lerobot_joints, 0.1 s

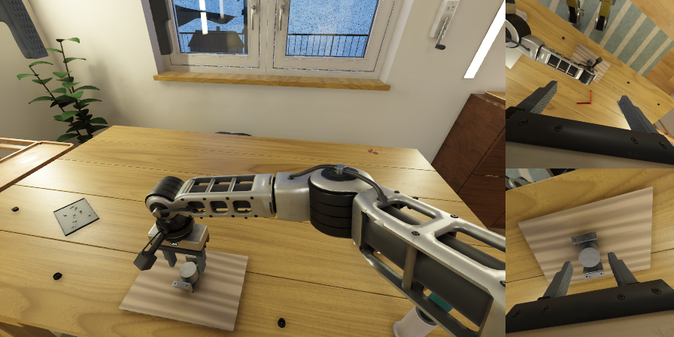R joints 75 -5 -95 65 -102 79 -89, 440 91 77, 0 1 -100, 33 95 1, 63. L joints 132 22 -89 75 -54 115 -117, 393 93 533, 0 -1 -100, -1 100 -1, 110. Torso joints 424. Base. Head -9 35. Camera 127 -14 554, 81 -13 -57, -16 -99 0
{"right_j1.pos": 74.7, "right_j2.pos": -5.5, "right_j3.pos": -95.3, "right_j4.pos": 64.8, "right_j5.pos": -102.0, "right_j6.pos": 79.5, "right_j7.pos": -89.3, "right_grip.pos": 57, "left_j1.pos": 132.4, "left_j2.pos": 21.7, "left_j3.pos": -88.6, "left_j4.pos": 75.2, "left_j5.pos": -53.5, "left_j6.pos": 114.8, "left_j7.pos": -117.4, "left_grip.pos": 100, "t1.pos": 424.2, "forward.pos": 0.0, "left.pos": 0.0, "turn_left.pos": 0.0, "pan.pos": -9.3, "tilt.pos": 35.1}

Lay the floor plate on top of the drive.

{"right_j1.pos": 78.6, "right_j2.pos": -4.6, "right_j3.pos": -92.9, "right_j4.pos": 66.8, "right_j5.pos": -99.4, "right_j6.pos": 83.0, "right_j7.pos": -89.0, "right_grip.pos": 41, "left_j1.pos": 132.4, "left_j2.pos": 21.7, "left_j3.pos": -88.6, "left_j4.pos": 75.2, "left_j5.pos": -53.5, "left_j6.pos": 114.8, "left_j7.pos": -117.4, "left_grip.pos": 100, "t1.pos": 424.2, "forward.pos": 0.0, "left.pos": 0.0, "turn_left.pos": 0.0, "pan.pos": -9.3, "tilt.pos": 35.1}
